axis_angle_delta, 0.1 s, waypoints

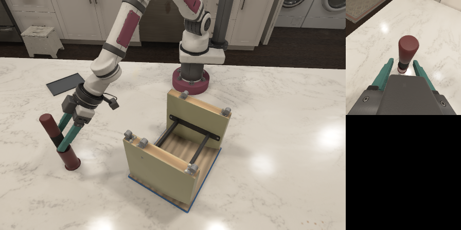R 442 -392 135, 31 -59 -75, -88 -47 0, 56. Camera 796 -96 610, -69 2 -72, -1 100 4

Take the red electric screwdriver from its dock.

position: 0.2 -0.8 -1.1; rotation: -0.56 -0.79 0.26 0.3
